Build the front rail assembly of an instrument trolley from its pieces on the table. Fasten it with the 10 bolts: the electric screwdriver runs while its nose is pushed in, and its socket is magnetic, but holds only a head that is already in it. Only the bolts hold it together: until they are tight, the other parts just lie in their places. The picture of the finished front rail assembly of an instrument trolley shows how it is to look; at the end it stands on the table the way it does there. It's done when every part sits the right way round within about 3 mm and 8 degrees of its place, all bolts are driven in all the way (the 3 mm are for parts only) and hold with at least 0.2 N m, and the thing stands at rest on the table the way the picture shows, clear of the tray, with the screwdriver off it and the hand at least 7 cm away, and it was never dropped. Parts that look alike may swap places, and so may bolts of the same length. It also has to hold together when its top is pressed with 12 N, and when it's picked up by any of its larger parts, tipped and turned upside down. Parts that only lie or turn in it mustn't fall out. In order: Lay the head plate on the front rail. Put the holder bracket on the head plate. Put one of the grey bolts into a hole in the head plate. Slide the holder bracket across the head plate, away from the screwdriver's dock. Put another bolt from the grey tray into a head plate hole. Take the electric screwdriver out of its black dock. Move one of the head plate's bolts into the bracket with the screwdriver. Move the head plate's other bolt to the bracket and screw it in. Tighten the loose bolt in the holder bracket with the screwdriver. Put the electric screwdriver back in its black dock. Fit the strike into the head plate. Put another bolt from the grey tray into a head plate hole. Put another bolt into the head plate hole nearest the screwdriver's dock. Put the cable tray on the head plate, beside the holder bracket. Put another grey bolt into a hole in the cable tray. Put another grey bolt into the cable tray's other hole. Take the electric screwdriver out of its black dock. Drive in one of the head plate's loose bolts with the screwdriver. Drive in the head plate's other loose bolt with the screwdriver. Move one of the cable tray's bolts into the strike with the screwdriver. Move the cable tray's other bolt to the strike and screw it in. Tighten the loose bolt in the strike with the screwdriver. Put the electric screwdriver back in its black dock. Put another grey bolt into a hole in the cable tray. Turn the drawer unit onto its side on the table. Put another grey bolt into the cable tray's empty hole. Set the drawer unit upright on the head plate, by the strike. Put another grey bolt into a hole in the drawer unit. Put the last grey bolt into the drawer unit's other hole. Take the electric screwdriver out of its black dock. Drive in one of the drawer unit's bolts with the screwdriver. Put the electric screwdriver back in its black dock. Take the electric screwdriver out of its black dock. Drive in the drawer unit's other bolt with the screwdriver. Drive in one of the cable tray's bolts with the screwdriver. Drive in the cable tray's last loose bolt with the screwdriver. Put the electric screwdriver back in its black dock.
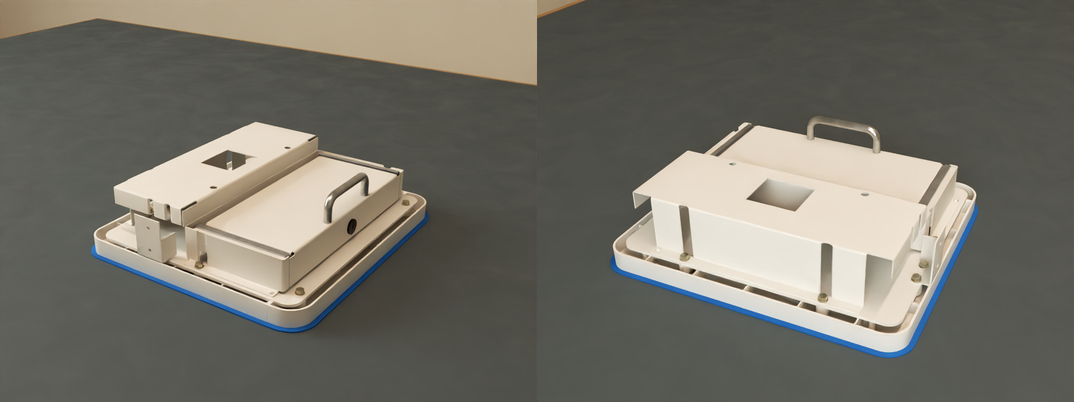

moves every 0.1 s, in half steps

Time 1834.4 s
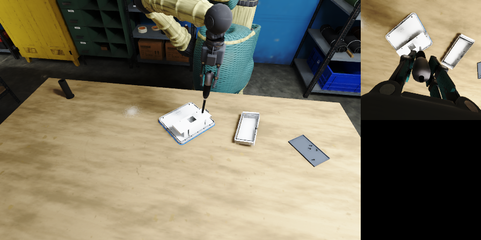C547 R531616410497600501597503474033e464572506

R447486530504536504500
R444496531502536506500
R442498537500536504500
R440500541500538502500
R440498541498536498500e459492556
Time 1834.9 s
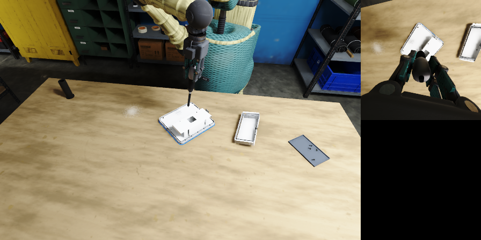C547 R515616420495600504582506442033e457567519

R444498537496536496500
R448514534494534496500
R452534534494532496500
R465548528494524496500
R475552521496516496500
